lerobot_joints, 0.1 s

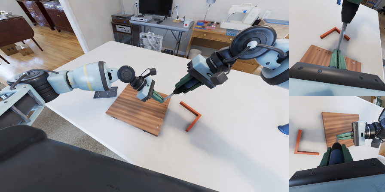R joints 126 37 -85 102 -71 70 -116, 509 -62 978, 0 50 -87, 0 87 50, 32. L joints 105 38 -85 101 109 -44 139, 509 10 875, 0 -79 -62, -100 0 0, 2. Torso joints 358. Base. Head 14 50. Camera 206 19 1254, 62 16 -77, 24 -97 0
{"right_j1.pos": 126.0, "right_j2.pos": 37.4, "right_j3.pos": -85.1, "right_j4.pos": 102.2, "right_j5.pos": -71.4, "right_j6.pos": 69.7, "right_j7.pos": -116.3, "right_grip.pos": 29, "left_j1.pos": 105.5, "left_j2.pos": 38.1, "left_j3.pos": -84.8, "left_j4.pos": 101.4, "left_j5.pos": 108.7, "left_j6.pos": -44.1, "left_j7.pos": 139.1, "left_grip.pos": 2, "t1.pos": 357.8, "forward.pos": 0.0, "left.pos": 0.0, "turn_left.pos": 0.0, "pan.pos": 14.2, "tilt.pos": 50.1}

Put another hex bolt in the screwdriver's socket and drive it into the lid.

{"right_j1.pos": 125.9, "right_j2.pos": 37.3, "right_j3.pos": -85.1, "right_j4.pos": 102.1, "right_j5.pos": -71.3, "right_j6.pos": 69.6, "right_j7.pos": -116.3, "right_grip.pos": 0, "left_j1.pos": 105.4, "left_j2.pos": 38.1, "left_j3.pos": -84.5, "left_j4.pos": 101.6, "left_j5.pos": 108.9, "left_j6.pos": -43.7, "left_j7.pos": 139.0, "left_grip.pos": 0, "t1.pos": 357.8, "forward.pos": 0.0, "left.pos": 0.2, "turn_left.pos": 0.0, "pan.pos": 14.3, "tilt.pos": 50.1}
